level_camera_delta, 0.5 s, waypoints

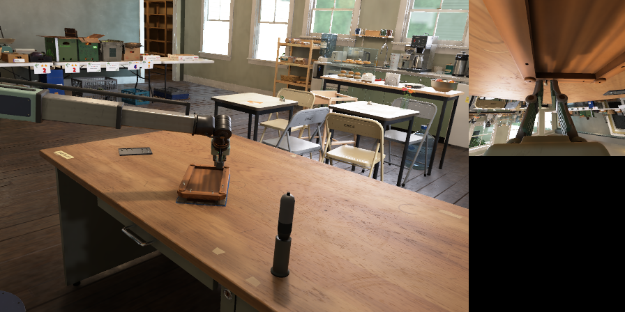R -31 516 1504, -3 79 61, -100 1 -6, 13. Base. Camera 578, 2 31 95, 100 -6 0

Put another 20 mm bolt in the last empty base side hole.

R436478542475496498503
